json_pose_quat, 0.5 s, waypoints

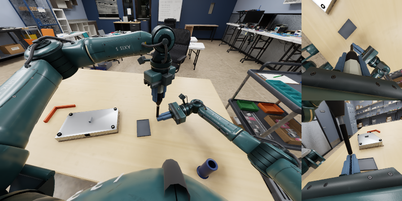R 444 30 114, -42 90 -15, 91 42 0, 3. L 440 39 256, -1 0 -100, 74 -67 0, 33. Base. Head 10 41. Camera 113 15 519, 74 13 -66, 17 -98 0
{"right": {"position": [0.444, 0.030, 0.114], "rotation": [0.548, -0.409, -0.641, -0.350], "gripper": 0.003}, "left": {"position": [0.440, 0.039, 0.256], "rotation": [0.001, 0.913, 0.408, -0.003], "gripper": 0.033}, "base": [0.000, 0.000, 0.000], "head": [0.174, 0.715]}

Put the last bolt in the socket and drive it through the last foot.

{"right": {"position": [0.444, 0.030, 0.116], "rotation": [0.577, -0.393, -0.614, -0.369], "gripper": 0.005}, "left": {"position": [0.441, 0.038, 0.245], "rotation": [0.001, 0.913, 0.408, -0.002], "gripper": 0.000}, "head": [0.171, 0.715]}
